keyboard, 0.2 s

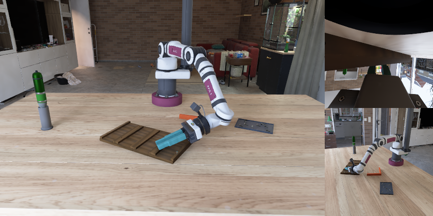R -8 380 689, -91 32 -25, 27 1 -96, 15. Camera 410, 0 34 94, 100 0 0

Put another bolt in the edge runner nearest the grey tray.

> d1 r7 s1
